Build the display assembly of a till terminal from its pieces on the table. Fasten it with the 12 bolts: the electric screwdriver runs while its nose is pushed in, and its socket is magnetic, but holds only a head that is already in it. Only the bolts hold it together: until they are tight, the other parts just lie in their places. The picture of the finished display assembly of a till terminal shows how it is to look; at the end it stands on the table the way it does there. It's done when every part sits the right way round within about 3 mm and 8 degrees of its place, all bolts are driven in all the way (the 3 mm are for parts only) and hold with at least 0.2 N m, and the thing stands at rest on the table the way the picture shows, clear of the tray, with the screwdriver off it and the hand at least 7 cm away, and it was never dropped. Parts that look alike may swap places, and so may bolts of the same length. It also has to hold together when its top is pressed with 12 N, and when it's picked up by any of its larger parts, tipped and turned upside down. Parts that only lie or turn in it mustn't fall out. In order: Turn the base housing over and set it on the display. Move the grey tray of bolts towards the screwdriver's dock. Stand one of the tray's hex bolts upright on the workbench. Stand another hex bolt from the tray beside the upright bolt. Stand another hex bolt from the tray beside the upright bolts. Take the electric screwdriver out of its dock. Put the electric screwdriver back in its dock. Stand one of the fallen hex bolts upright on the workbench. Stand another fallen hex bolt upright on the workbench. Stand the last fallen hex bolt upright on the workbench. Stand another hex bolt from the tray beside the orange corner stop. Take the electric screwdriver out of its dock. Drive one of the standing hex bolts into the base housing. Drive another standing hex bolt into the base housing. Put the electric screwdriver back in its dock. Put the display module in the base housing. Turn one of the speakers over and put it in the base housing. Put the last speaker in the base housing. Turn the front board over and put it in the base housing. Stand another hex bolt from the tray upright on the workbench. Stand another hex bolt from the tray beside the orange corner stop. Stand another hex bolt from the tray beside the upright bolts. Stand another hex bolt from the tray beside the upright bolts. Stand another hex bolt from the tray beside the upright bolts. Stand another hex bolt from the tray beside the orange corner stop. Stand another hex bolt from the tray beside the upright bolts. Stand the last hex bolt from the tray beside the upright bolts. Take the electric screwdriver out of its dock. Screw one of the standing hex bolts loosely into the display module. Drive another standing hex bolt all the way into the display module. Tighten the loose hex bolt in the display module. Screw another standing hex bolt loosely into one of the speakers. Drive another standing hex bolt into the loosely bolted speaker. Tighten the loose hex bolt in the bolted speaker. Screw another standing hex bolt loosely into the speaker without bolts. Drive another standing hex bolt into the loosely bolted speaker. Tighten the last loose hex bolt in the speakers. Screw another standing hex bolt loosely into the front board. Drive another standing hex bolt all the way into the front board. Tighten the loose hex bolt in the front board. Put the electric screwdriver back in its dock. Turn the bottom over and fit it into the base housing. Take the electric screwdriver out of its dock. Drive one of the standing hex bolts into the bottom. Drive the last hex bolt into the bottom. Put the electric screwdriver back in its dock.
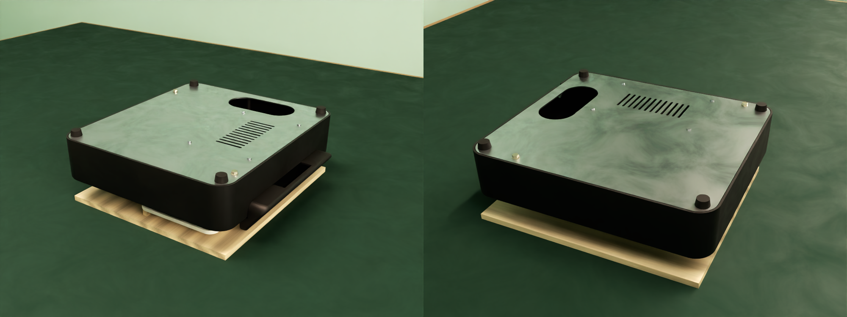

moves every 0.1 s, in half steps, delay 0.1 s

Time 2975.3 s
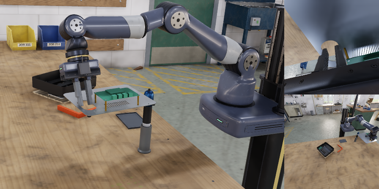C520 R467611530525591467588494548019e528550587

R515490522505538470500
R515494524505538470500
R515494524505536470500
R517494524507536468500
R515494526507536468500
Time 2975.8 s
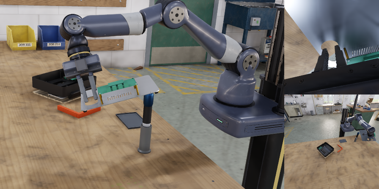C520 R471610535534585459594468512019e527547592

R513492524507536468500
R513492524507536468500
R513494524507534466500
R511494524507534466500
R511494524507534466500
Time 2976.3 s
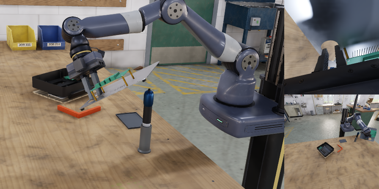C520 R474609541542576451579443478019e527544597

R513490524507532466500
R513492524507532464500
R513494524507532464500
R513494522507532464500
R511492522507530464500
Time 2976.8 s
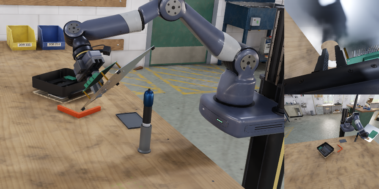C520 R477609547547567442545426451019e526542603

R511492524507528464500
R511492524507530464500
R511492522507530462500
R509492522507528462500
R509492522507526462500
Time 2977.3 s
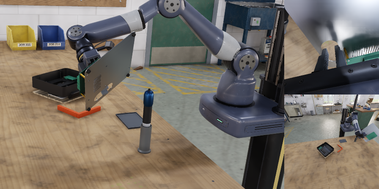C520 R479608553549555433500423437019e526540608

R511492522505526462500
R511492522505526464500
R509490522505526462500
R509490522505526462500
R509494522505524462500
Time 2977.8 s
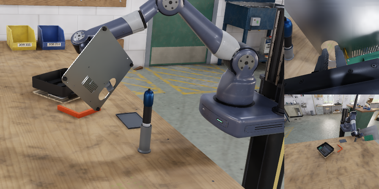C520 R482606559549542424456436437019e526539613

R510494520505522462500
R510494520505522460500
R510492520503522460500
R512492520503522460500
R512492518503520460500
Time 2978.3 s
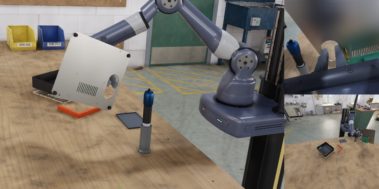C520 R484605564544529415422466447019e526538618

R510496518503520462500
R506506516501518466500
R504522516501514474500
R502544512498508482500
R502564508498504490500
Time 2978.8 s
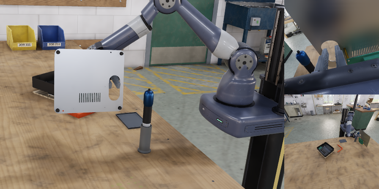C520 R485609569538519409408498461019e525539623

R502584506
R504590506
R502588504
R500578500
R500562498
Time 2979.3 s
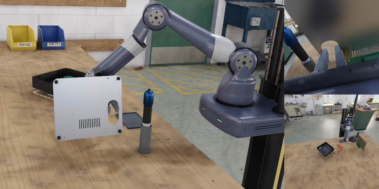C520 R485633570537517409407501462019e517555624

R500542498
R502524500
R502510500
hold
hold
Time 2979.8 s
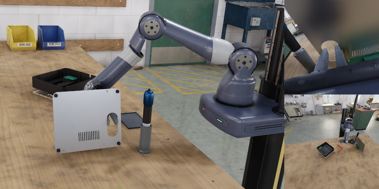C520 R485642569537517409407501462019e514564623

hold
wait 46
R502502502
R502506502498502504500
R502508500500502504500
R502506500
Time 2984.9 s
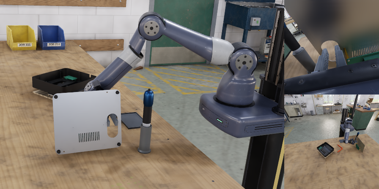C520 R485643569537517409407501463019e513565623

R502502500
R502498500
hold
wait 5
R500500502
R500502502
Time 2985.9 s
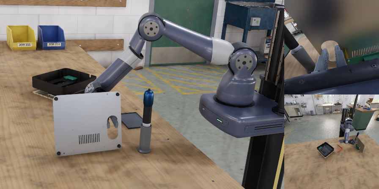C520 R486645569537518409407501463019e513565623

R502504500
R502502500
R502504500
hold
R502498500
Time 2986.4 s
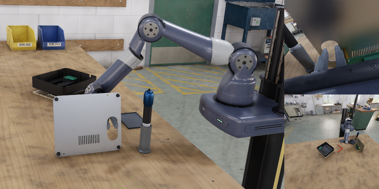C520 R486646569536518409407500463019e513566623

hold
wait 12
R500498500500500500491
hold
hold
hold
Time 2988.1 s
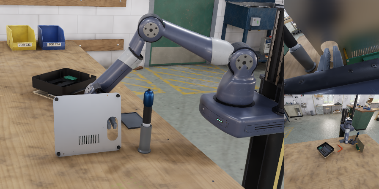C520 R485646569536518409407500463010e513566623

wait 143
R502498502
R500496508
R496494518
R489494528
R485492536
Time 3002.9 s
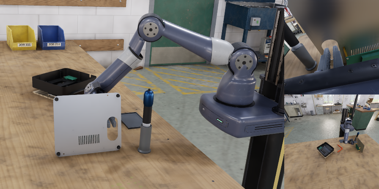C520 R484645572536518409407500463010e513566625

R483488544
R485486546
R485484544
R487474538
R491456528
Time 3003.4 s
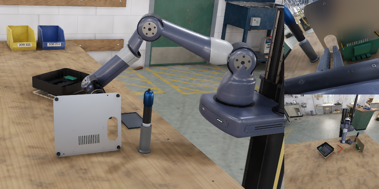C520 R480642583536518409407500463010e513567632

R496436518
R502416508
R504402502
R504398500
R504408496500496504500
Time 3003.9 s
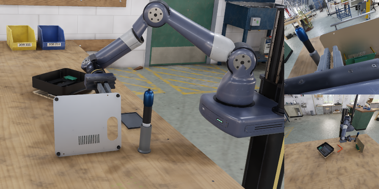C520 R479621587536518408407500463010e518554634

R506428492504490512500
R508454486508482520500
R514474482511472530500
R518492480515464536500
R519500478515458538500
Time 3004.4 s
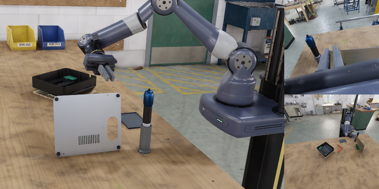C520 R481607584544529415414489451010e524542629

R517504478515456538500
R516506480515454538500
R518506480513450536500
R518506480513448534500
R516504480513450530500
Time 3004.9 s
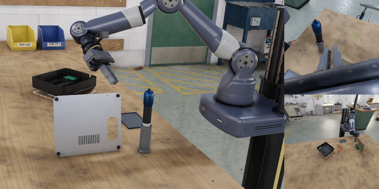C520 R485608578559559445451472418010e526538617

R514502480513448528500
R514502480513446526500
R515502478513444524500
R513502478513444522500
R511500478514444520500
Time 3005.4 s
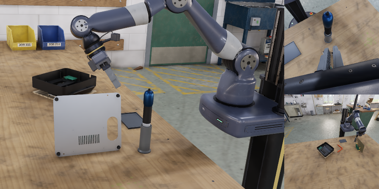C520 R489610571558581489511479403010e531535604

R511498478516442516500
R513498478516442514500
R511498478518442510500
R509498478520442508500
R507500476520442506500
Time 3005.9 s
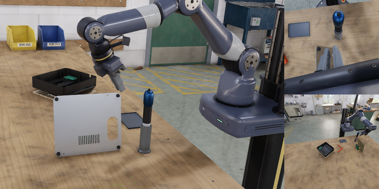C520 R491610566543586526558496419010e537535589

R507498478522442505500
R506496480524442503500
R506494480526444499500
R506492480528446497500
R507492478530446497500
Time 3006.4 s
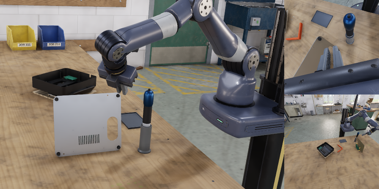C520 R493609559513576564594511468010e544537576

R507492476532448497500
R505492474534448495500
R505494476536452493500
R505500478536456493500
R502514482532464493500
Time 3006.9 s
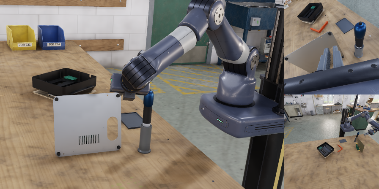C520 R494608551480552583598507519010e553541564

R504534486524472495500
R502558494516482498500
R500578502508492500500
R498588506
R498582506
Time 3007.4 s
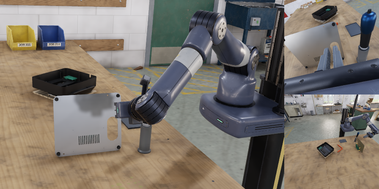C520 R494623549465538586593499538010e554551556

R498566508
R500544510
R500524510
hold
hold
